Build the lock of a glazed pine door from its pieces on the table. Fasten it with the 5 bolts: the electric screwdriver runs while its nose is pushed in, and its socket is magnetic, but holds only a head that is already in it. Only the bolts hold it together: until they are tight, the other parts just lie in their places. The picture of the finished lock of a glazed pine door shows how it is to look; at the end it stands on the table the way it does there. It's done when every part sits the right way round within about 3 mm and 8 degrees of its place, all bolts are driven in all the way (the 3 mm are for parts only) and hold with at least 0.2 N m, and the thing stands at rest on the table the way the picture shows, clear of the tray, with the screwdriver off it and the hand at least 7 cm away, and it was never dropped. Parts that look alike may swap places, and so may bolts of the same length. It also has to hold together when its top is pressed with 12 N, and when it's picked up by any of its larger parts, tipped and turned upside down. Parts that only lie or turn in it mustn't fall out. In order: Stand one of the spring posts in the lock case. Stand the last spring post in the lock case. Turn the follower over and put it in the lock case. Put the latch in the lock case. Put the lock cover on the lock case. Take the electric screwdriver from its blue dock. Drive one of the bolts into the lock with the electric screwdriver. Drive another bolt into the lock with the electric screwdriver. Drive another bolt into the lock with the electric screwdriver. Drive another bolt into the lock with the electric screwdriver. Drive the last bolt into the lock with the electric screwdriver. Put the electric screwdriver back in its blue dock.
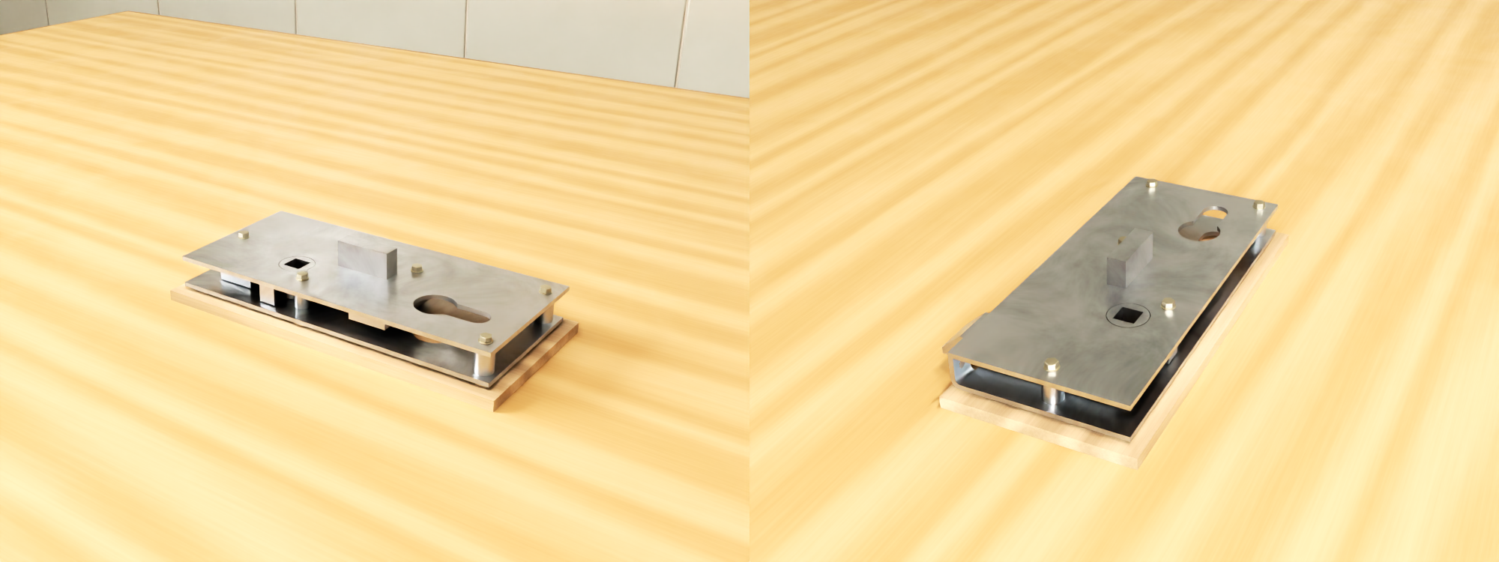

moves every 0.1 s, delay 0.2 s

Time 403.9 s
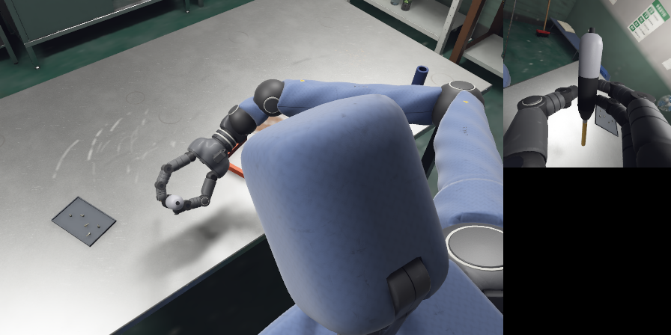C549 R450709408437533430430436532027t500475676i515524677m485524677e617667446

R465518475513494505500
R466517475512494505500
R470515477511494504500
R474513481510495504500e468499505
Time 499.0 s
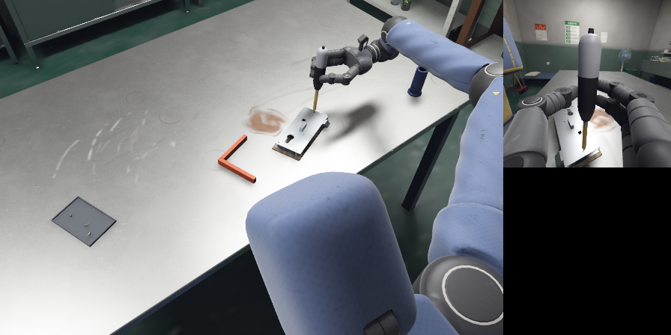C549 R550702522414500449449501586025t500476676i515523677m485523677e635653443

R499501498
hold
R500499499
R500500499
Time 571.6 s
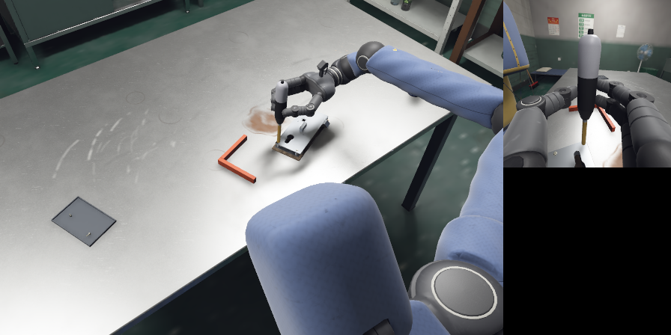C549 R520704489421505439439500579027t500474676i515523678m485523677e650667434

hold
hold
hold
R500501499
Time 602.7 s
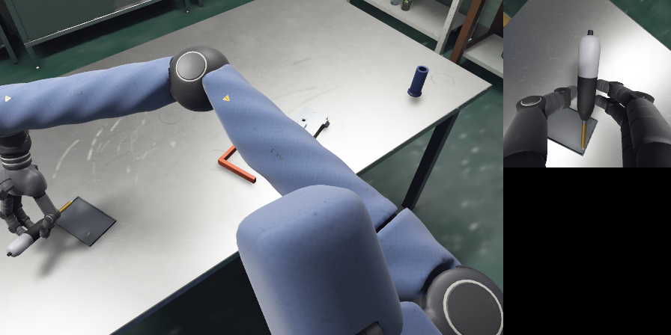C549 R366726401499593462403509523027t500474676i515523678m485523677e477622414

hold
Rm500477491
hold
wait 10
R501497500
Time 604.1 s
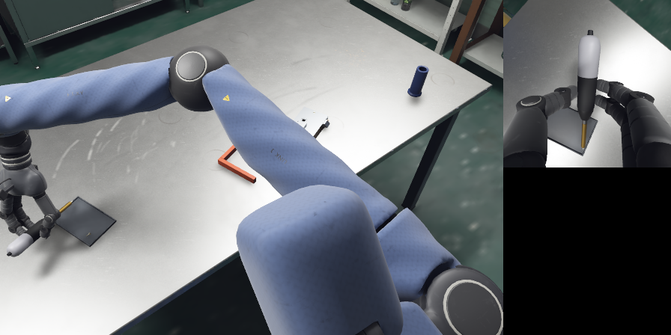C549 R366726401499593462403509523027t500474676i515523678m485523677e477622414

R507493503499501501500e508497507
R515488508498502502500
R523482514497503503500
R528479517496504504500
R532475520496504505500
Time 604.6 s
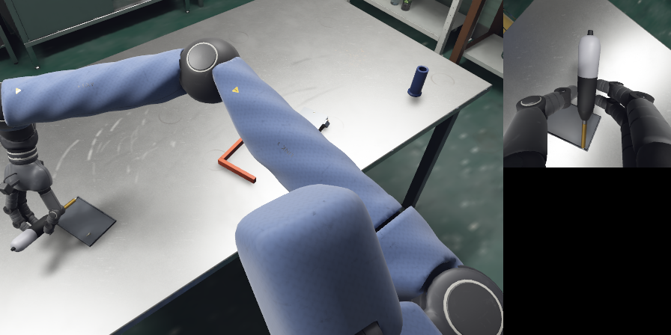C549 R370723404497592461403507524027t500474676i515523678m485523677e481620418

R535472521495504505500e552496533
R537471522495505505500
R537471522495505505500
R536471523495505505500
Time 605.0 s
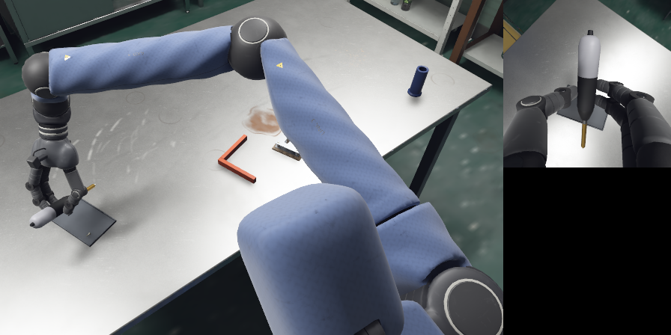C549 R384713413488589456405502530027t500474676i515523678m485523677e502619433

R536471523494504505500e551500520
R536472522494504504500
R536473523495505505500
R538478524495505505500e555508516
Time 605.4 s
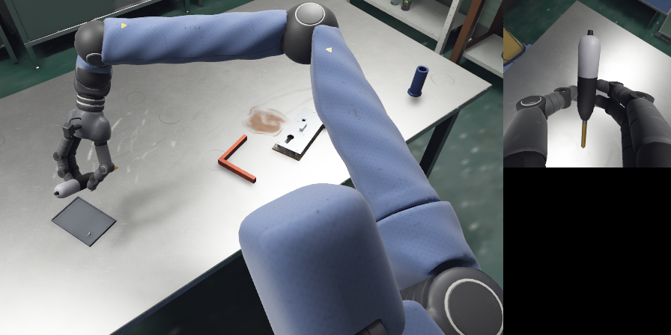C549 R399701423477584451407497537027t500474676i515523678m485523677e528618445

R541484524494505505500
R542490525493505505500
R542494526493505505500e555519509
R542496526493505506500
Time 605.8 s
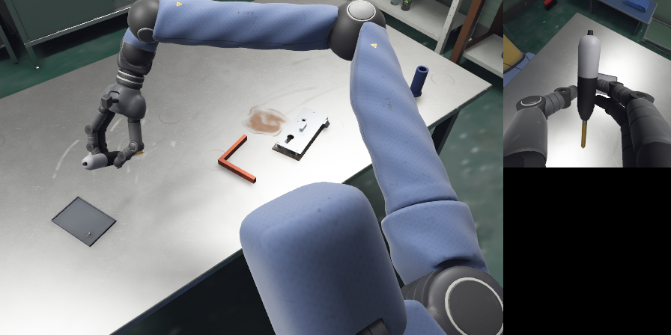C549 R414694432468579447411493544027t500474676i515523678m485523677e552621452

R542496526493505506500
R543496527493505506500e551519502
R541495526494505506500
R542495526494505505500
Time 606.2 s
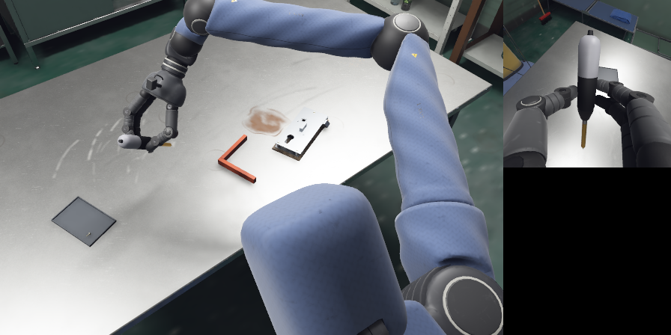C549 R434692446456569443416490553027t500474676i515523678m485523677e577630455

R543497526493505505500
R543498527493505506500e543517493
R543499526493504506500
R543500525493504505500
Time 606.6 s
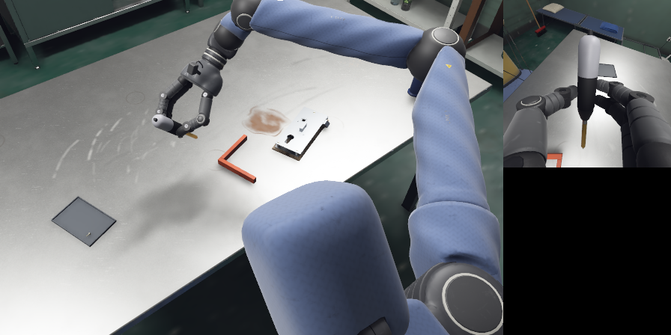C549 R452691458446559440421489561027t500474676i515523678m485523677e598638454

R541501525493504505500
R540502525493504506500e531515491
R542501526493505506500
R543501525493505505500
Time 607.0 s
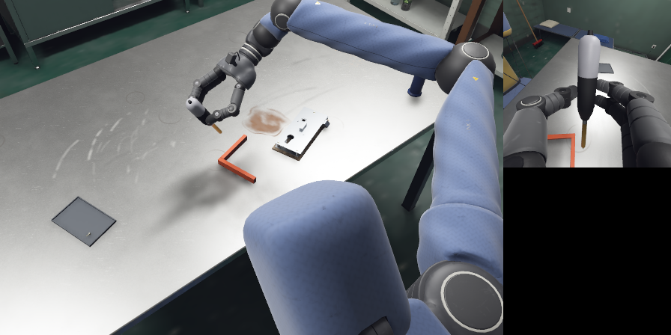C549 R471691470437548439426489567027t500474676i515523678m485523677e615645451

R543501525493504506500
R541502524493504506500e520510491
R541502525492504506500
R541502525492504505500
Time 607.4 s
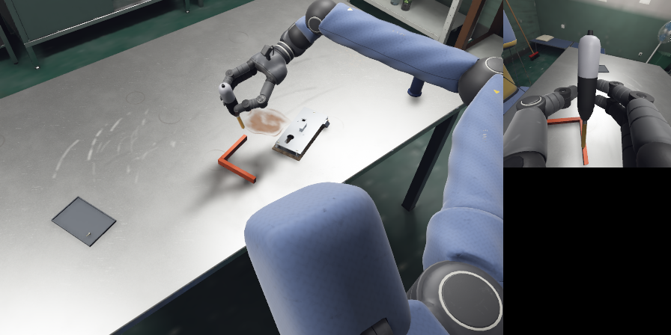C549 R489692481429536439432490573027t500474676i515523678m485523677e629651446

R541504525493503505500
R541502525493503506500
R540502524493503506500e508504496
R540502523492503505500
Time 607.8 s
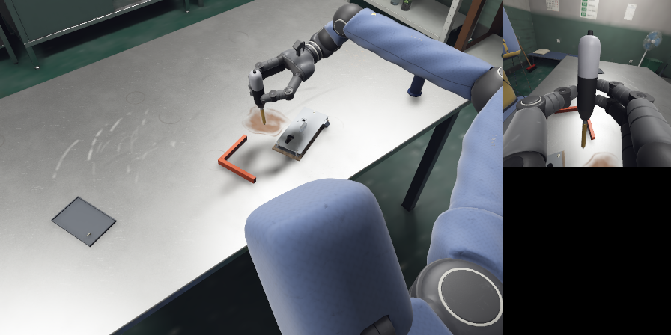C549 R507694493423522440437493577026t500474676i515523678m485523677e636654443

R540501523492504505500
R536500522494504505500
R532502519494503505500
R526501516495502504500
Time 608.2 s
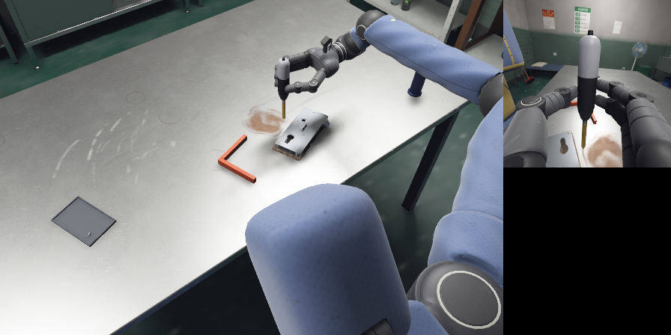C549 R525695505419509443442497582026t500474676i515523678m485523677e640657440

R522502513496501503500
R514504508497501502500
R505508502
R500507499
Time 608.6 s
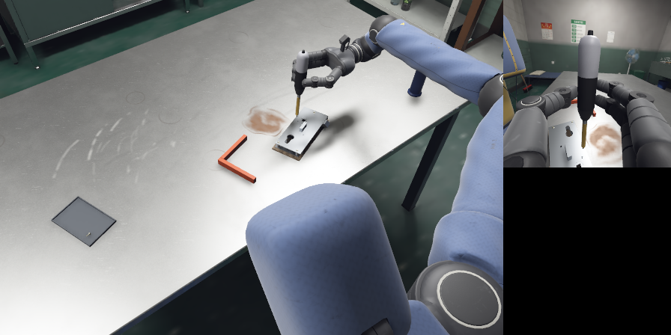C549 R535696511417502444444500583026t500474676i515523678m485523677e640657440

hold
R499498498
hold
hold
hold
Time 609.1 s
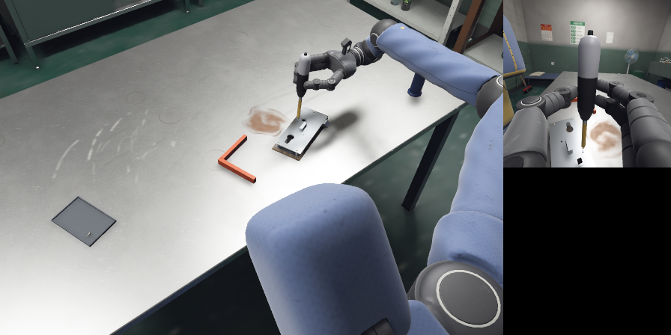C549 R537699513417500445445500583026t500474676i515523678m485523677e640659441

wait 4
R499498498500500501500
hold
hold
hold
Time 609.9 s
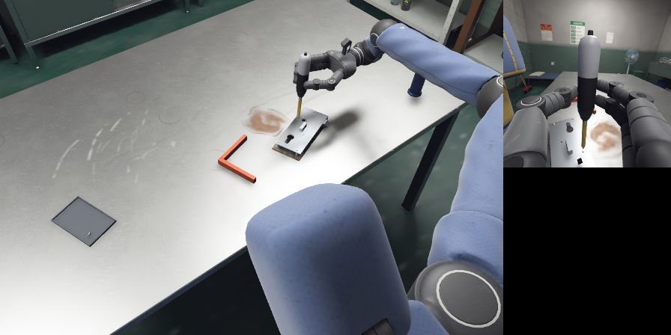C549 R537699513417500445445500583026t500474676i515523678m485523677e640659441

hold
hold
hold
hold
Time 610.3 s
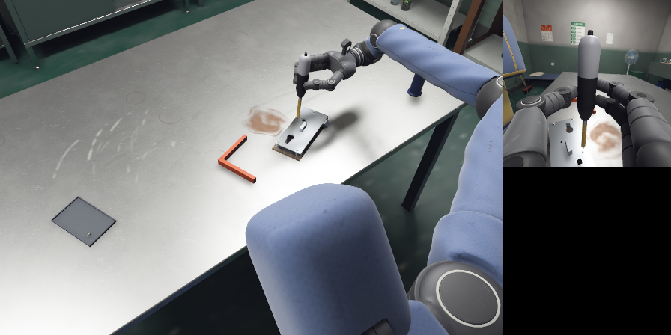C549 R537699513417500445445500583026t500474676i515523678m485523677e640659441

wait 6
Rt500528488
hold
hold
hold
hold
hold
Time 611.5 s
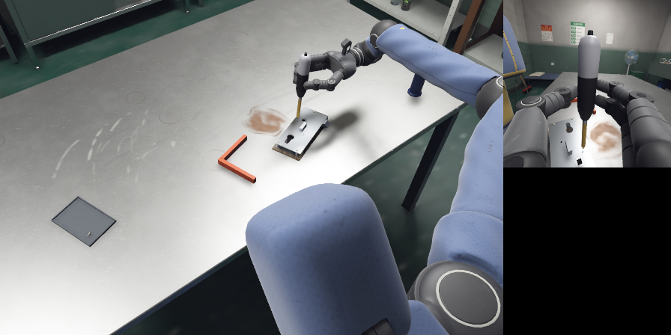C549 R537699513417500445445500583026t500474676i515523678m485523677e640659441

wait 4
R500498499
R501500499
R501502499
R500503499
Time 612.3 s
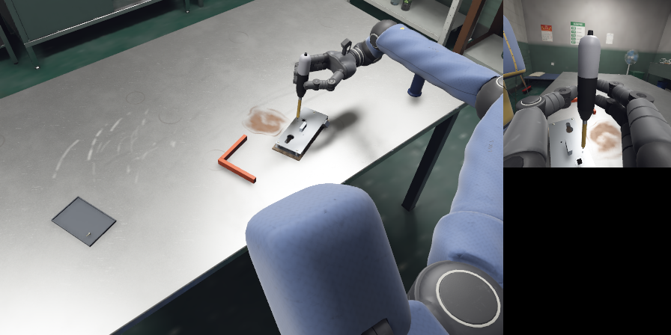C549 R537699513417500445445500583026t500474676i515523678m485523677e640659441

R499502498
R499501498
R500500498
R499500499
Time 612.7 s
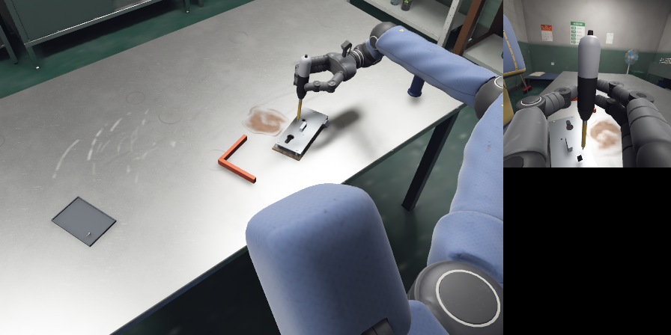C549 R538701513417500445445500583026t500474676i515523678m485523677e639660441

R499500499
R499500498
R500500498
hold
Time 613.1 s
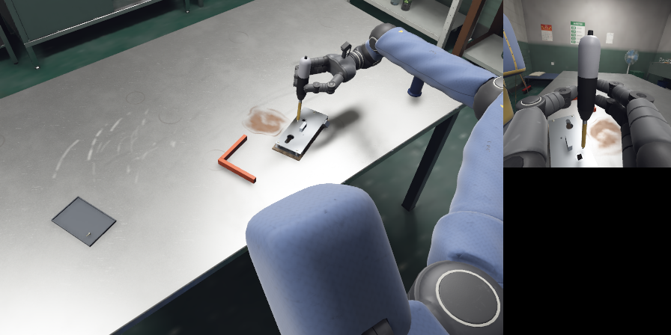C549 R537703513417500445445500583026t500474676i515523678m485523677e639660441

R499500498
R499500498
R500497498
R500497499
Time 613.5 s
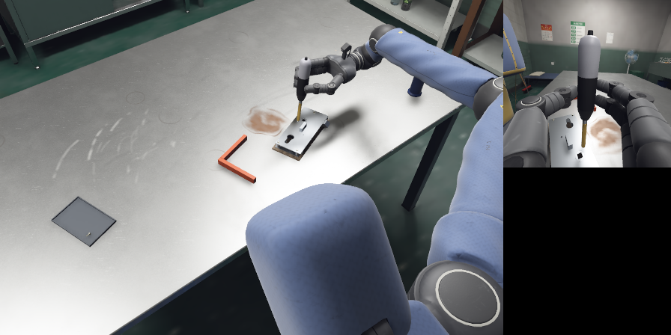C549 R538703513417500445445500583026t500474676i515523678m485523677e639661441

hold
hold
hold
hold
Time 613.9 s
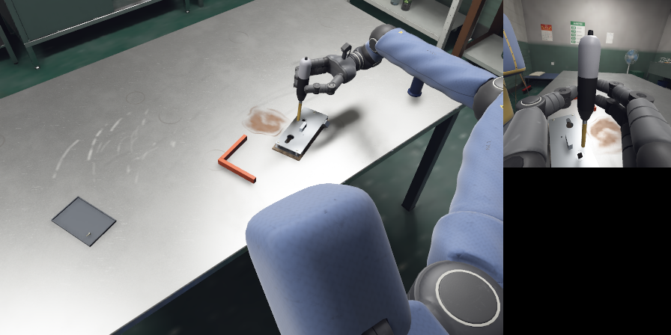C549 R538703513417500445445500583026t500474676i515523678m485523677e639661441

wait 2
R499498498
R499500498
R499501498
R498502498
R498502498
R500501498
R501501498
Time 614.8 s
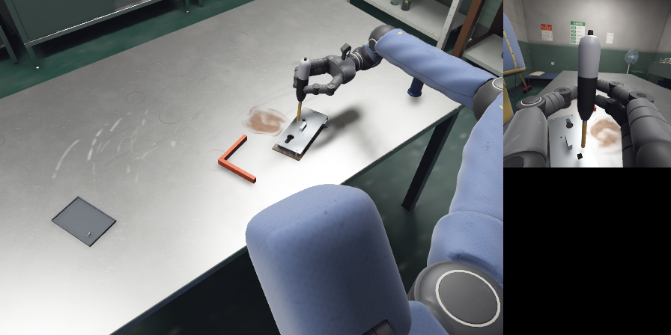C549 R537704513417500445445500583026t500474676i515523678m485523677e639661441

R502501499
R501501500
R499501500
R498501500
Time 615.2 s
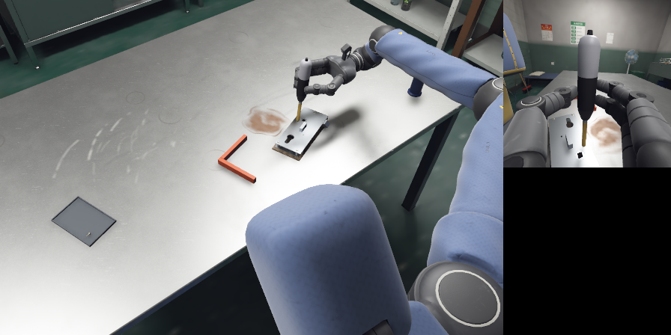C549 R538704513417499445445499583026t500474676i515523678m485523677e639661441

R498501499
R498501498
R500501497
hold
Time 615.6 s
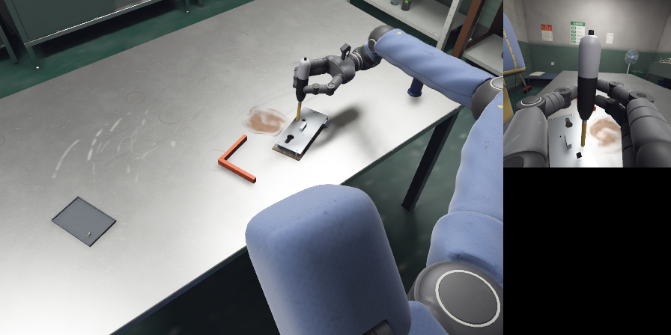C549 R537704513417499445445500583026t500474676i515523678m485523677e638661442

hold
hold
hold
R500501498
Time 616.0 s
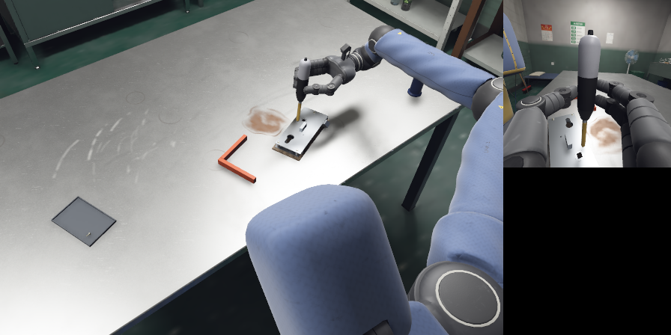C549 R537704513417499445445500583026t500474676i515523678m485523677e638661442

hold
hold
hold
hold
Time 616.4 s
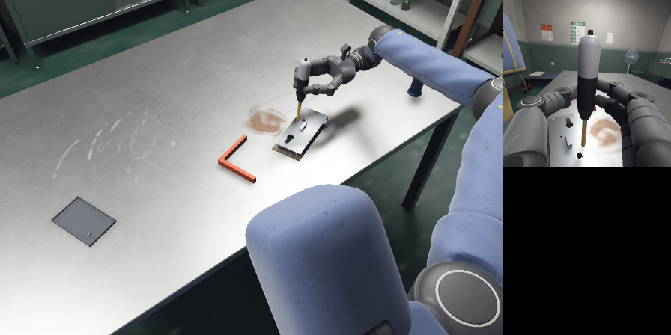C549 R537704513417499445445500583026t500474676i515523678m485523677e638661441

R500502498
hold
hold
hold
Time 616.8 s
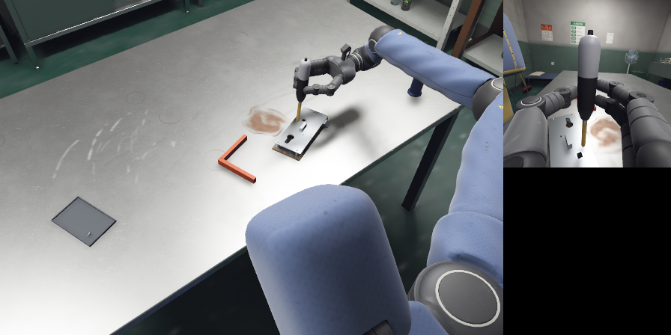C549 R537704513417499445445500583026t500474676i515523678m485523677e638661441

R499502499
hold
hold
R500502498
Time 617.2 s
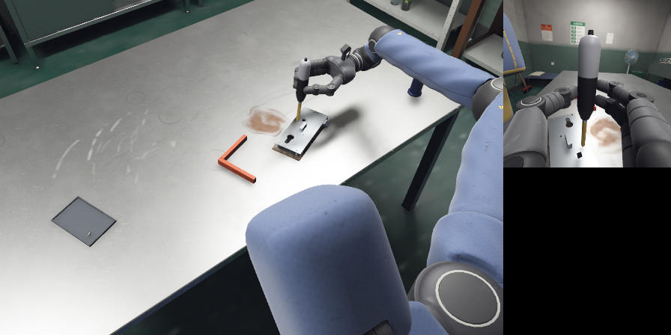C549 R537704513417499445445500583026t500474676i515523678m485523677e638661442

hold
hold
hold
hold
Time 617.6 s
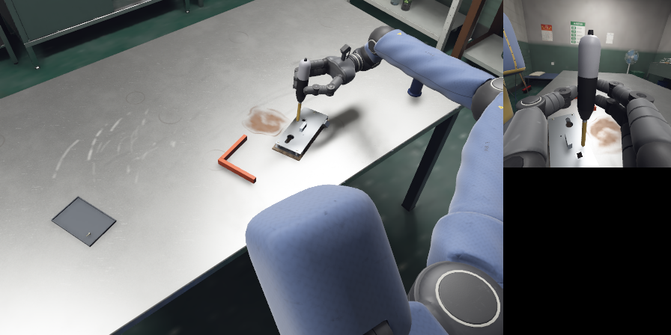C549 R537704513417499445445500583026t500474676i515523678m485523677e638661442

hold
hold
hold
hold
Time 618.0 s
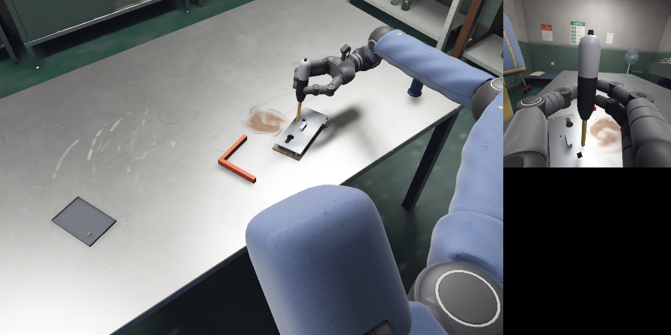C549 R537704513417499445445500583026t500474676i515523678m485523677e638661442

hold
hold
R500503499
hold
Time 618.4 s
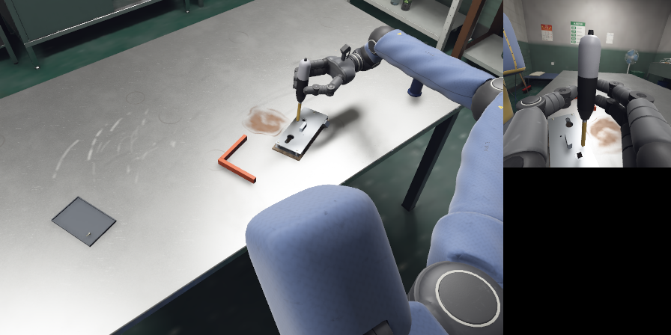C549 R537704513417499445445500583026t500474676i515523678m485523677e638661442

hold
hold
hold
hold
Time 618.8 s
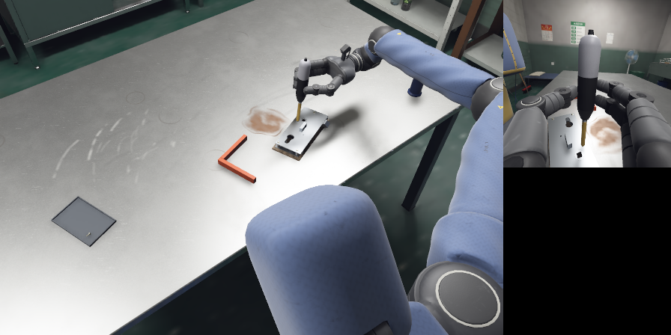C549 R537704513417499445445500583026t500474676i515523678m485523677e638661442

hold
hold
hold
hold
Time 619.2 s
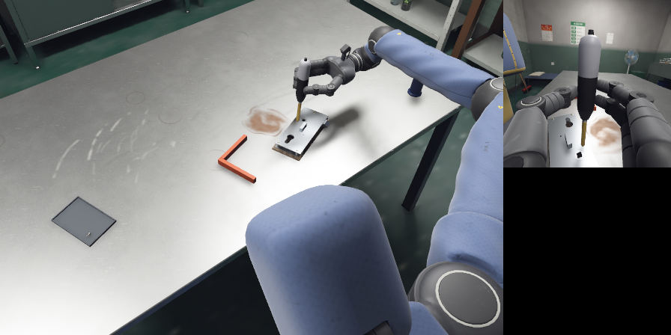C549 R537704513417499445445500583026t500474676i515523678m485523677e638661442

hold
hold
R500500498
R500497498
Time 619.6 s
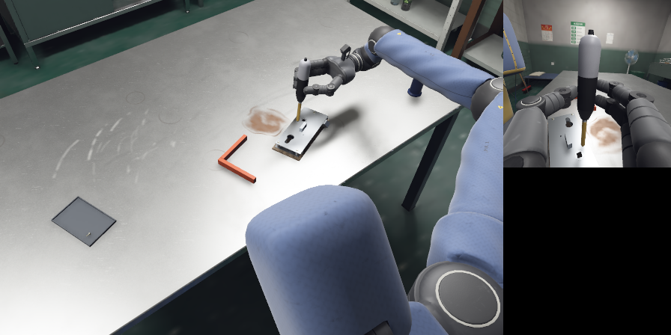C549 R537704513417499445445500583026t500474676i515523678m485523677e638661442

R500497497
R499500496
R500501497
R502501498
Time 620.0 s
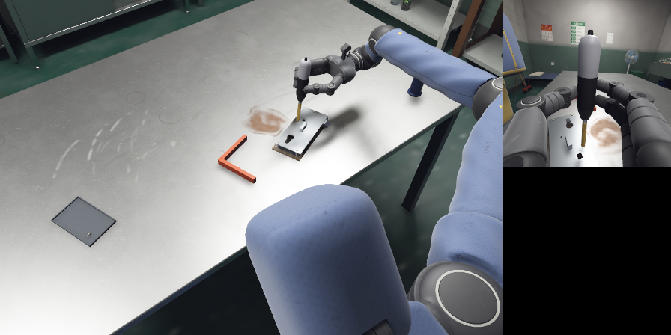C549 R537704513417499445445500583026t500474676i515523678m485523677e638661441

R502501500
R500501501
R498501500
R497501499
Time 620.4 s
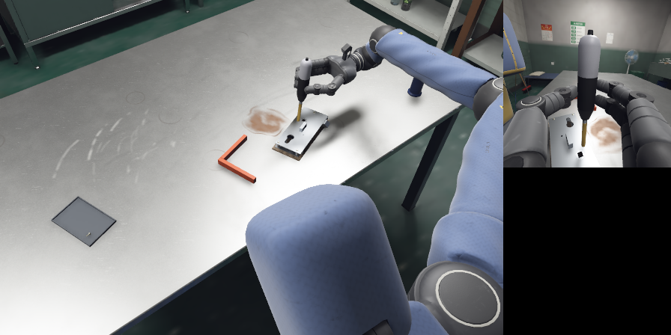C549 R538704513417499445445499583026t500474676i515523678m485523677e639661441

R497501498
R498500497
R500500497
R501501498
